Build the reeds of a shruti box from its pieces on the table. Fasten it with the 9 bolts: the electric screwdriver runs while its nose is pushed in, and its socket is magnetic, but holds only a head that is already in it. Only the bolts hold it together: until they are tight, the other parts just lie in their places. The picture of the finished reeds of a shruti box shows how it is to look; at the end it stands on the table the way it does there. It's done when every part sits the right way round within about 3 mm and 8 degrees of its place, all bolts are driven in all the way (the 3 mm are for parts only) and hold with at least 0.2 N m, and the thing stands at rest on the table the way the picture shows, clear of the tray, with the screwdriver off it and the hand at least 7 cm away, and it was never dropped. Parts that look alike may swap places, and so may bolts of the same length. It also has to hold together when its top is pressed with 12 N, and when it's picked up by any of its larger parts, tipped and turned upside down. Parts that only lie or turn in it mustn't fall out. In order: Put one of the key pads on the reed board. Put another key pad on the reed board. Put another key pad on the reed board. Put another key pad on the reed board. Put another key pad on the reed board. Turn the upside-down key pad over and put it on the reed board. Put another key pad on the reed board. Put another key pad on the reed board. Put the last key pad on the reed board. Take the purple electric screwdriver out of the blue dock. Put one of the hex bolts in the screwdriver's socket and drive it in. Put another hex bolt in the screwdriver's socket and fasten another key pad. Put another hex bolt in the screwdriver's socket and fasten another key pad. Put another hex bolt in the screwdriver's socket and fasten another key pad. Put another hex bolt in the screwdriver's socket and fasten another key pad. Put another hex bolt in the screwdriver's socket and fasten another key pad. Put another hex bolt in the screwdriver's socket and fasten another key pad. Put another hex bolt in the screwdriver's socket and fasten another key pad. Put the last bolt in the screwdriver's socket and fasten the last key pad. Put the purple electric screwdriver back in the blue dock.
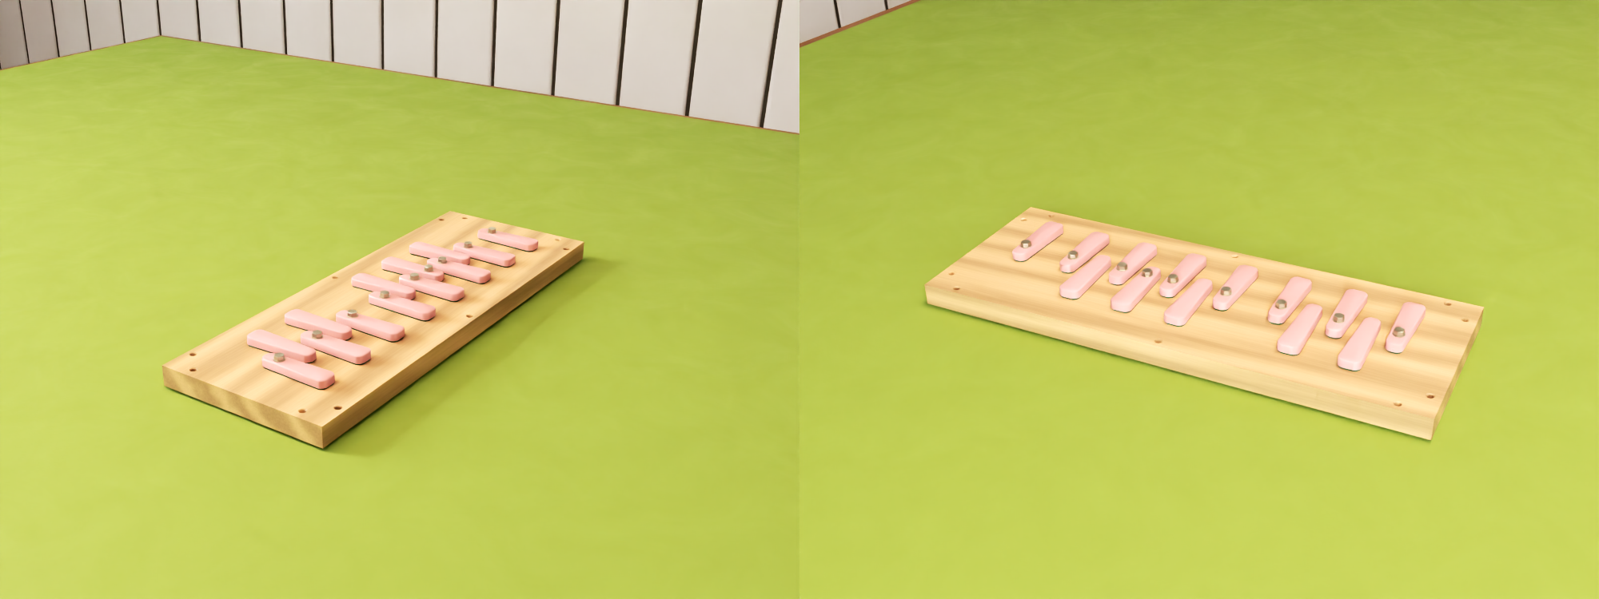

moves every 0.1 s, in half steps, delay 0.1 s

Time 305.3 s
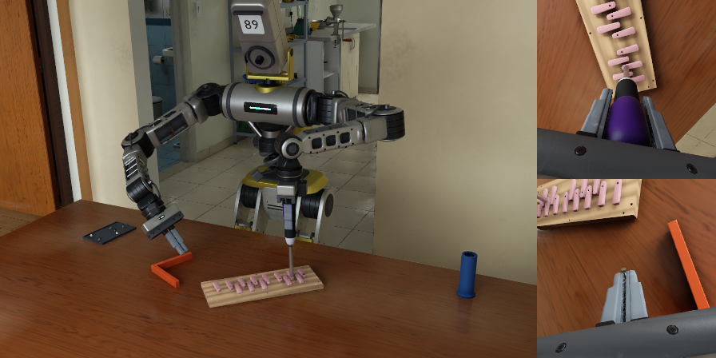C519 R438689647559574468427532440002e391637733 L510661629501600500519500598035e577600654

R593504444458466497500
R587512448460470498500
R581518454463474500500
R563526465473482499500
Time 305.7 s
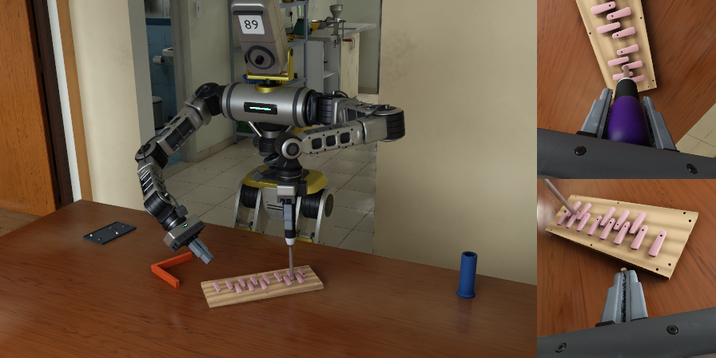C519 R457691635569562463445511417002e404644724 L510662629501600500519500598035e577600654

R545532475485492500500
R527532485494498500500
R514530492
R505524495
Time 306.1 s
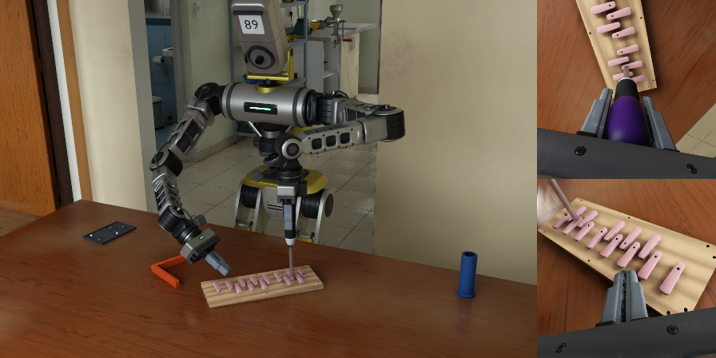C519 R468696629572557461453500412002e415648719 L510662629501600500519500598035e577600654

R501516498
hold
R498512501
hold
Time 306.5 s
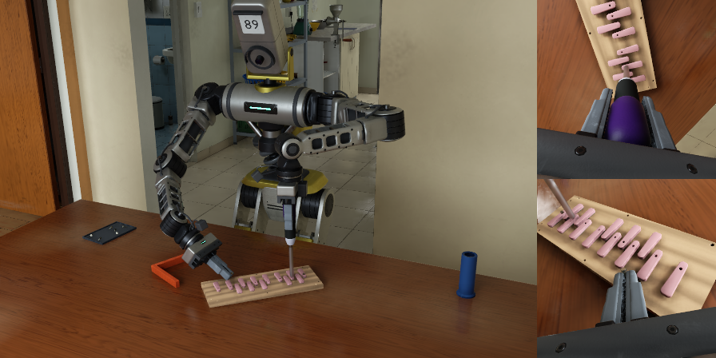C519 R469699628573556461453500412002e417649718 L510662629501600500519500598035e577600654

hold
hold
hold
hold
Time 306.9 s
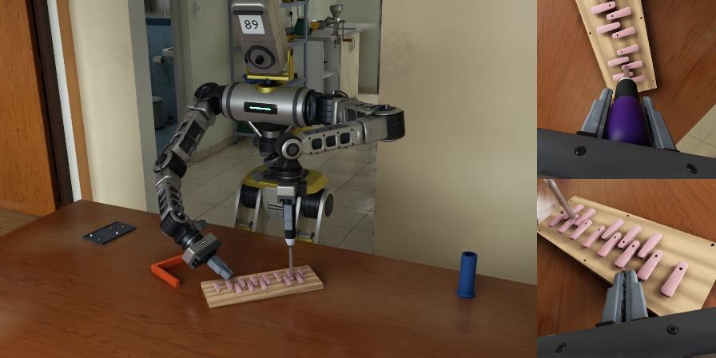C519 R469699628573556461453500412002e417649718 L510662629501600500520500598035e577600654

hold
hold
hold
hold
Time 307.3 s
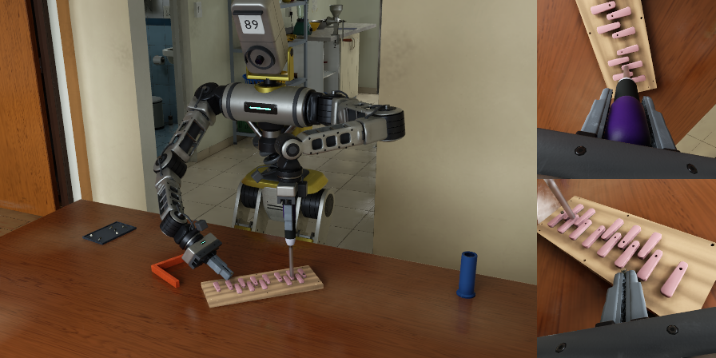C519 R469699628573556461453500412002e417649718 L510662629501600500520500598035e577600654

hold
hold
hold
hold
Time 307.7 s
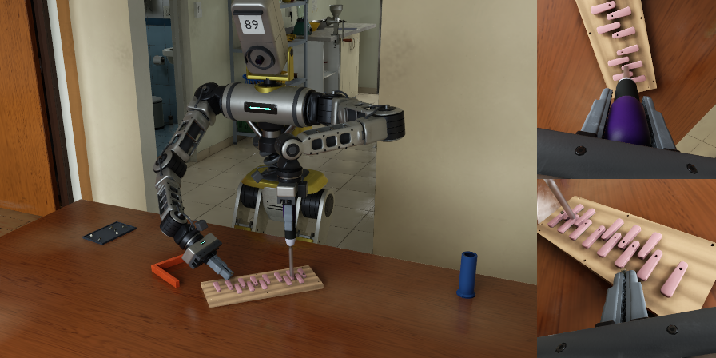C519 R469699628573556461453500412002e417649718 L510662629501600500520500598035e577600654

hold
hold
hold
hold
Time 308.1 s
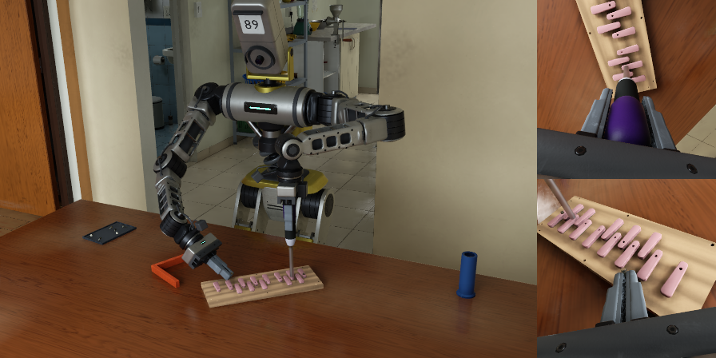C519 R469699628573556461453500412002e417649718 L510662629501600500519500598035e577600654

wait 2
L499510498
L499506498
L499502498
L499500498
L500498500
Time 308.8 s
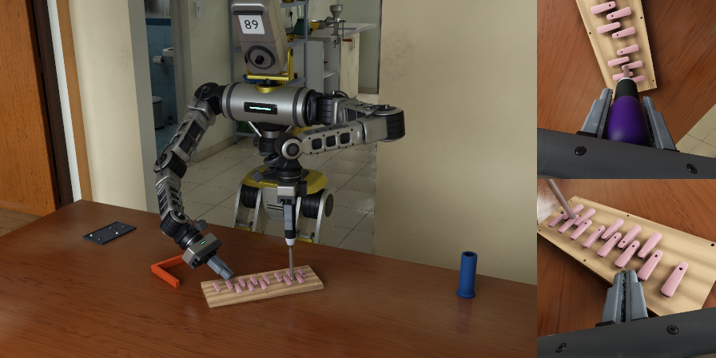C519 R469699628573556461453500412002e417649718 L510662629501600500519500598035e577600654

hold
hold
L499500498
hold
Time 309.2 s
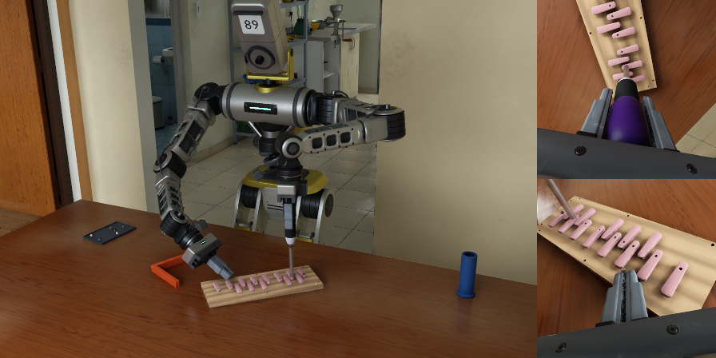C519 R469699628573556461453500412002e417649718 L510661629501600500520500598035e577600654

hold
hold
hold
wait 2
L499498498
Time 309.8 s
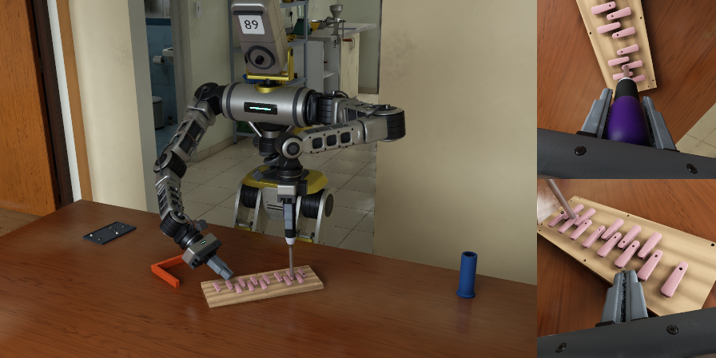C519 R469699628573556461453500412002e417649718 L510661629501600500520500598035e577600654

L499494498
L499486498
L499478498
L500464500
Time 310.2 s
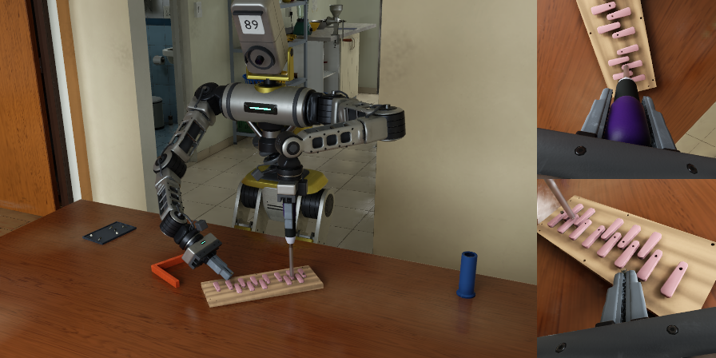C519 R469699628573556461453500412002e417649718 L510660629501600500520500598035e577600654

L500450500
R494504502 L499434498
R491494505 L501422498
R489476511499498498500 L490424503
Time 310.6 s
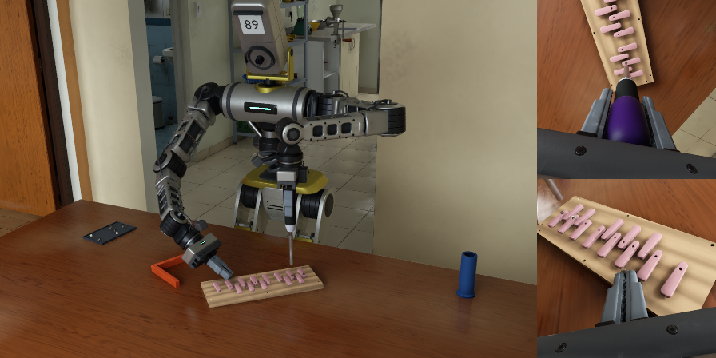C519 R469699628573556461453500412002e417649718 L510650629501600500520500598035e577597655

R492454523494496487500 L474436511
R498450540489494474500 L451456519e462470489
R507452556483490461500 L429474527
R509458564479488452500 L416486535
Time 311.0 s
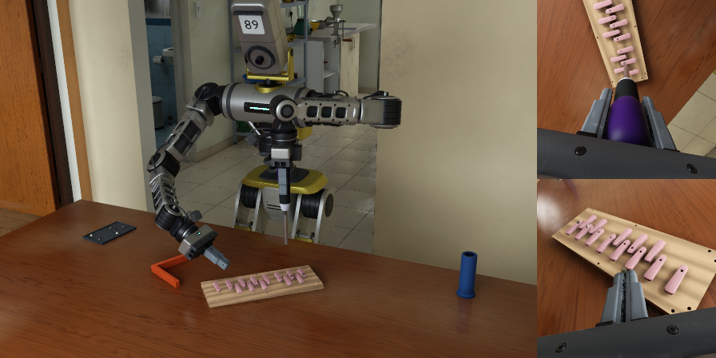C519 R467691633578548461455501411002e410650724 L505637631501600500520499598035e572591654

R505466567478488450500 L411490540
R503474557480490458500 L412490542
R501482541485494469500 L414492544
R500492523491498482500 L420492542
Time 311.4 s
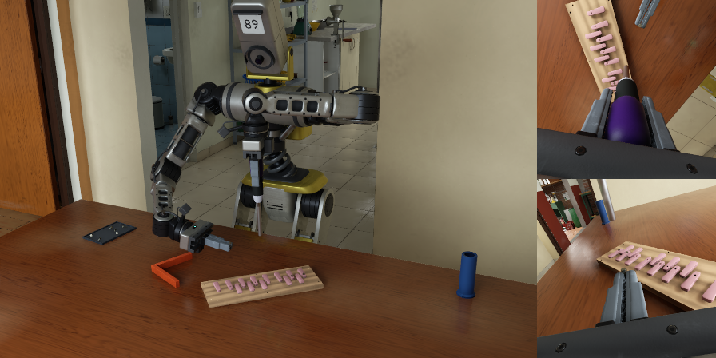C519 R468684646592514463462501407002e411660737 L486634639501600500520499598035e557587650

L424492541e433484504
R502498501499498498500 L439492535
L457494524
R500500500 L476496513
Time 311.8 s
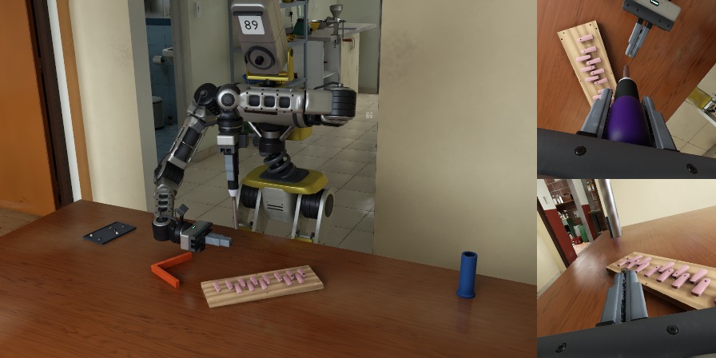C519 R468682649593505463463500407002e412663739 L471633648501600500520499598035e542585651

L491498506
hold
hold
hold
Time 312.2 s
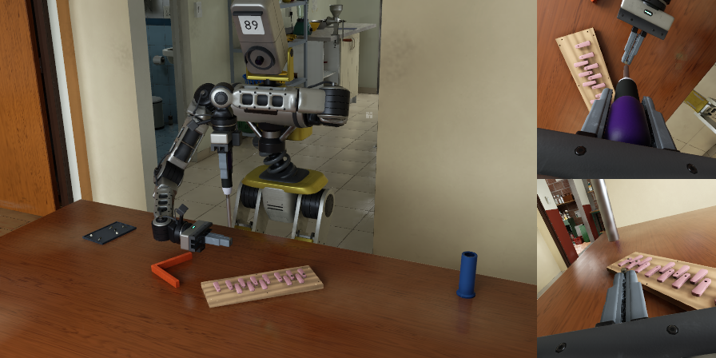C519 R468682649593505464464500407002e412663739 L468633650501600500520499598035e539584651

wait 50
L500502500
L499510498
L499522498
L498530499
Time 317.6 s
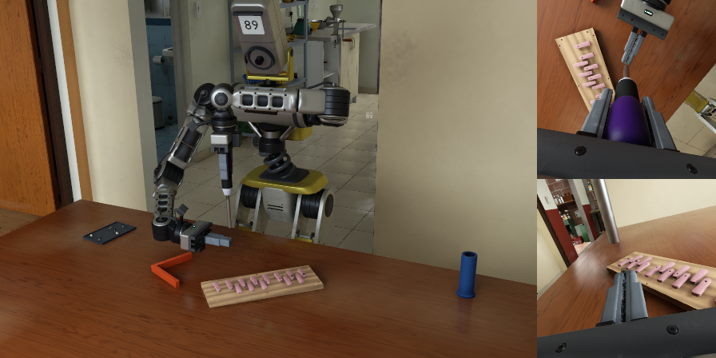C519 R468682649593505464464500407002e412663739 L468634649501600500520500598035e539585651

L498532501
L500526500
L500518500
L500514500
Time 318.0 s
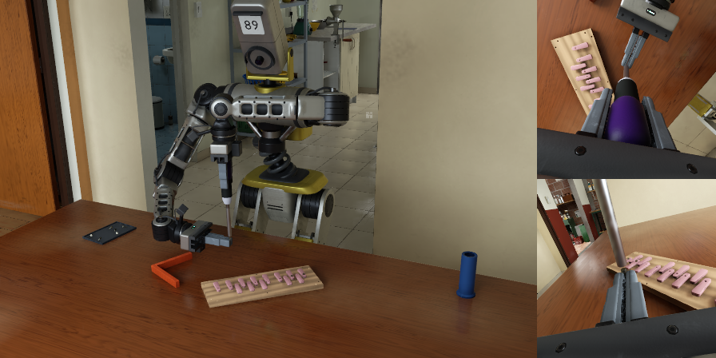C519 R468682649593505464464500407002e412663739 L467640649501600500520499598035e539588650

L500514500
R502494499 L500516500
L500514500
L500512500
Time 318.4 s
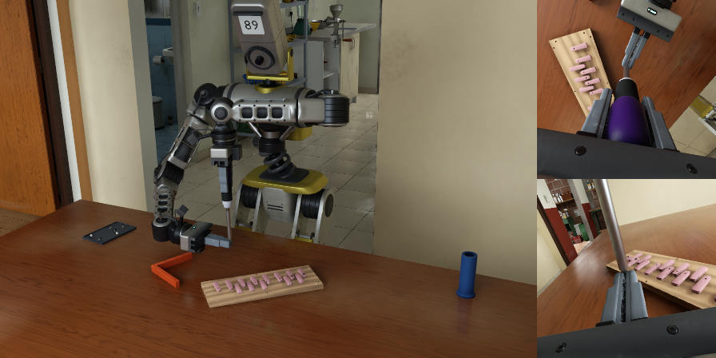C519 R468683649593506464464500407002e412663739 L467643649501600501520499598035e539589650

hold
hold
L500506500
L500504500
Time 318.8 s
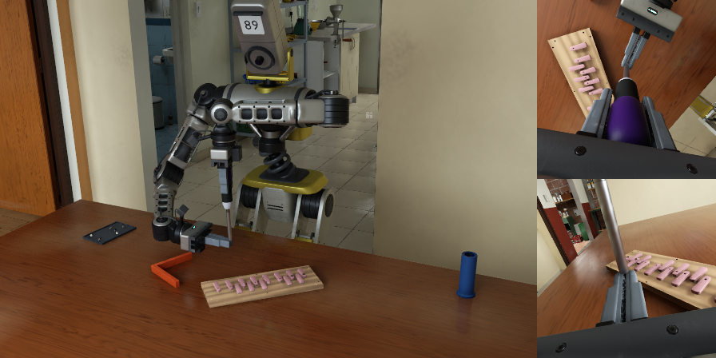C519 R468683649593506464464500407002e412663739 L467643649501600501520499598034e539589650

L501500502
L500496500
L500496500
hold
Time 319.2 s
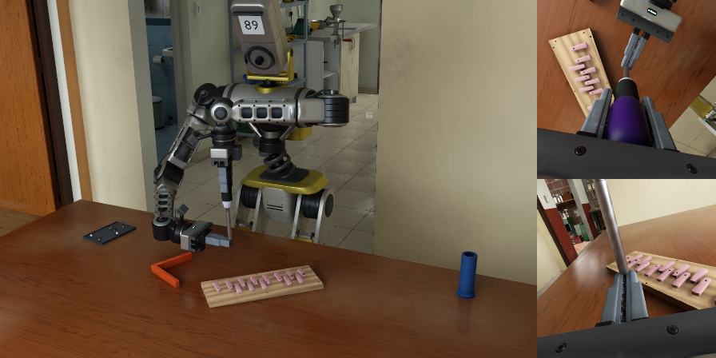C519 R468683649593506464464500407002e412663739 L467642649501600500520499598034e539589650

hold
hold
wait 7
R500498500499500498508
hold
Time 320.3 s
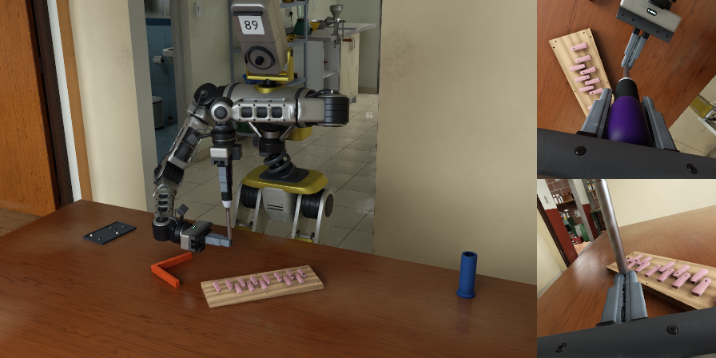C519 R468683649593505464464500407002e412663739 L467642649501600501520499598034e539589650

hold
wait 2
L500496500
R495500503 L500492500
R485500506 L500490500
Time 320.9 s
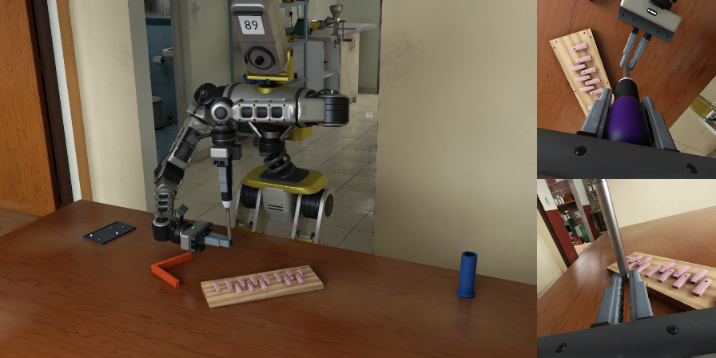C519 R468682649593505464464500407009e412663739 L467642649501600500520500598034e539589650

R470502512499500504500 L502490499
R454500521498500507500 L503494497
R436502532494498518500 L514500490
R425508543488496532500 L533508475
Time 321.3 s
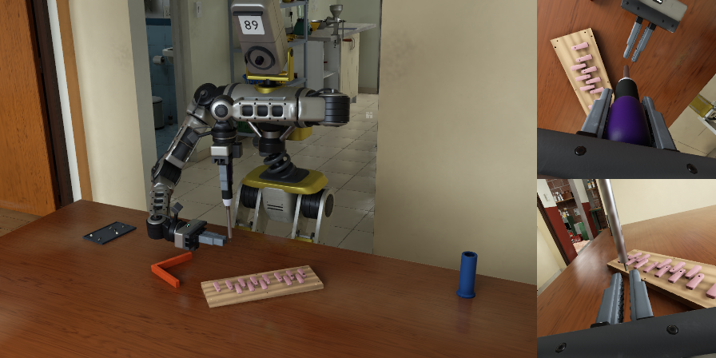C519 R462682651593507464464498407009e408662742 L468641649501600500520499598034e539588650

R416510551483492544503 L554516461
R412512559482490550503 L570522452
R411512561483488552497 L579524448
R411512561483486552500 L583526447e572512506
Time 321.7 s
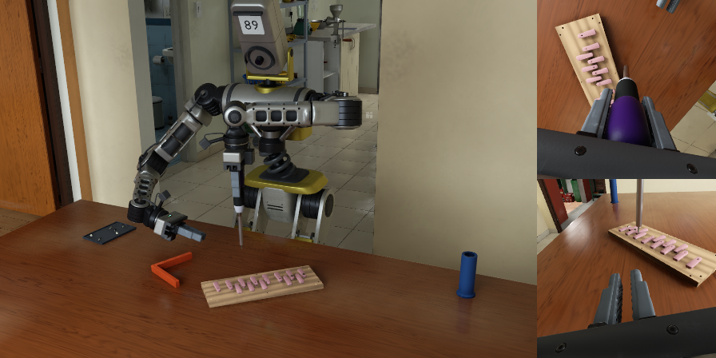C519 R445684662589530466471479407012e395656752 L478644641500600500520500598035e549591649

R411512563484482550500 L582526449
R411514563486480549500e456446545 L580524452
R409514564488478549500 L570520461
R408514566490476546500 L550514472
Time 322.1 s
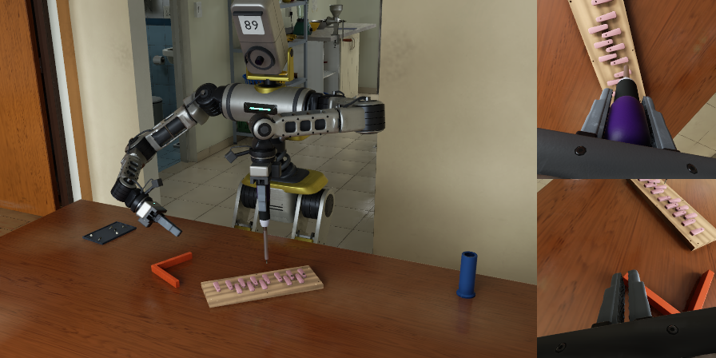C519 R426687675576558471494461408007e384645763 L495650630500600501520499598035e564594651

R408516566493474543500 L527508485
R408516566495474543500 L511502493
R410514566495474543500
R410514566497472542500
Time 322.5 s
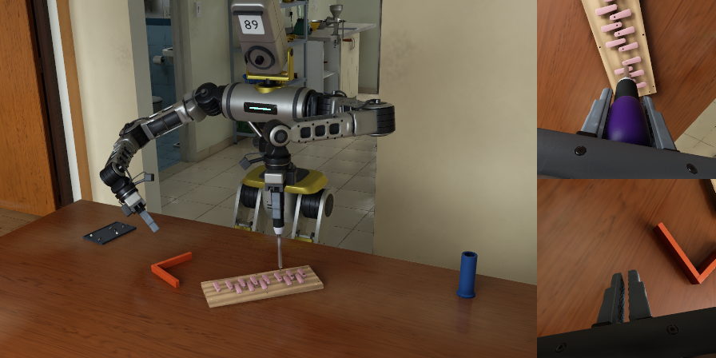C519 R406690690558579478525458413007e378635773 L502652626501600500520500598034e570596652

R410516566498470540500
R409516564500470539500
R410516567504470538500
R411516569506470538500
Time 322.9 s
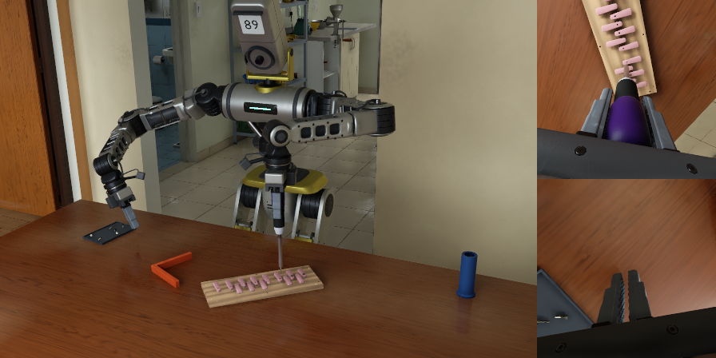C519 R385693705532594488557471423007e376626783 L502652626501600500520500598034e570596652

R413516569506470538500
R414516566507470535500
R426514555508474529500
R447512541508482521500
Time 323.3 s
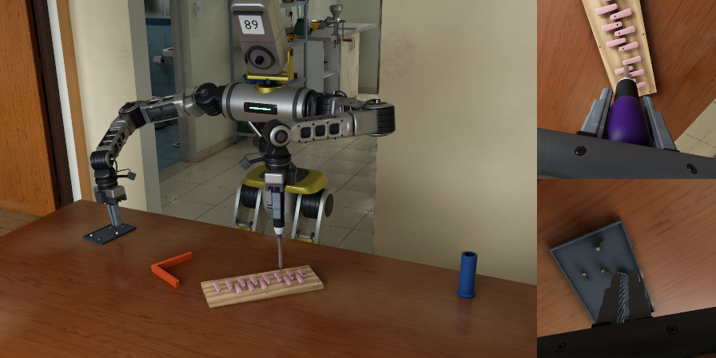C519 R368696718511599496576489436007e376621788 L502652626501600500520500598034e570596652

R471506524504490514500
R488502509502496506500
hold
hold
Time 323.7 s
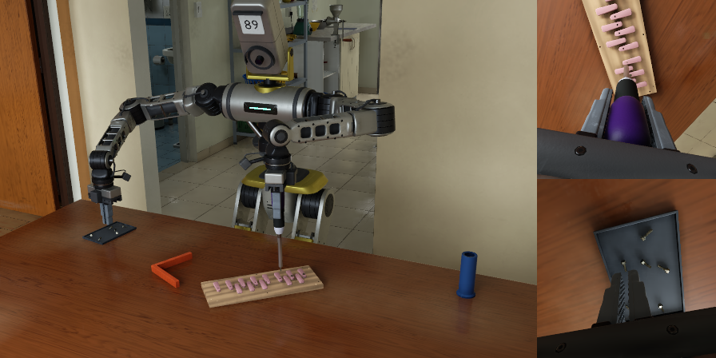C519 R361698724500600500582500443007e376619791 L502652626501600500520500598034e570596652

hold
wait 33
R500506500500498500500
R500512500
R502518501500496500500
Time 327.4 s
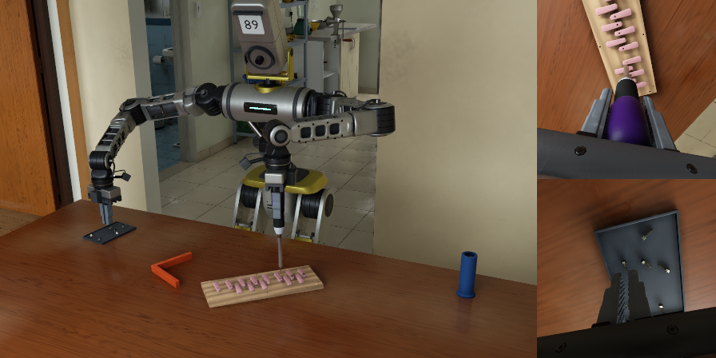C519 R361698724500600500582500443007e376620790 L502652626501600500520500598034e570596652

R502518501
R502518499500498500500
R500514500
R501510502
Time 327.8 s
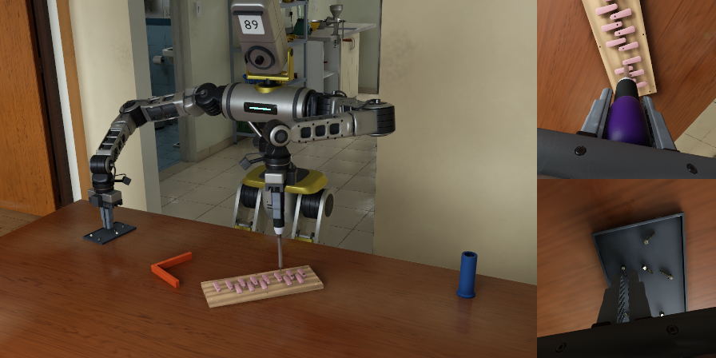C519 R361702724500600500583500445007e376621790 L502652626501600500520500598034e570596652

R501506502
R500504500
R498502499500500500497
hold
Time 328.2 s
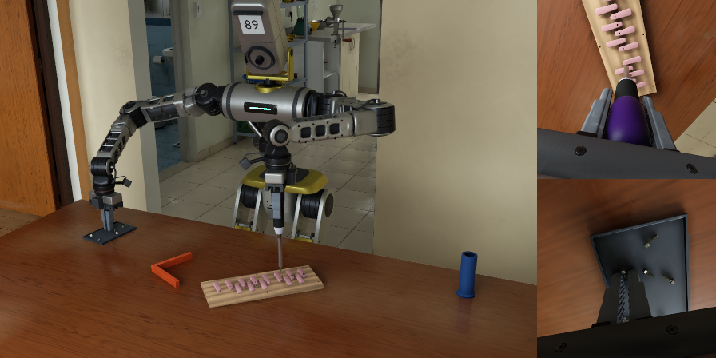C519 R361703724500600500584500445007e376622789 L502652626501600500520500598034e570596652

R500502500
hold
hold
hold
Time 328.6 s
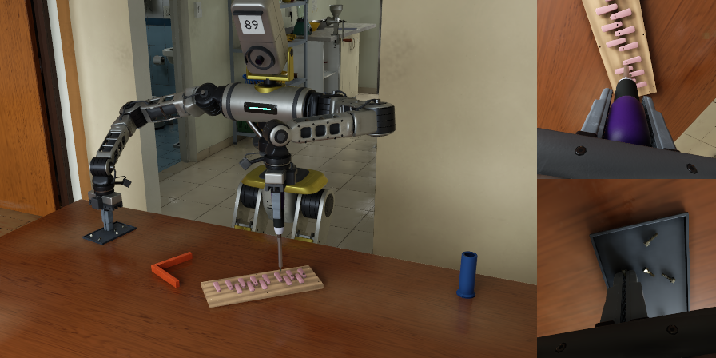C519 R361703724500600500584500445002e376622789 L502652626501600500520500598034e570596652

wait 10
L498504501
L496512501
L496520501
L498522501
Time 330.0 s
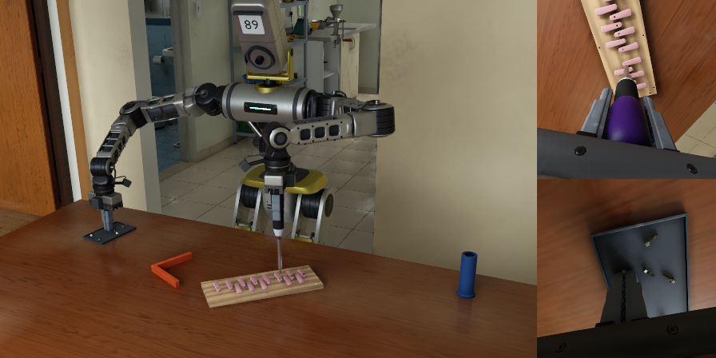C519 R361703724500600500584500445002e376622789 L502654626501600500520499598034e569596652

L498518501
L498510501
hold
L502500499
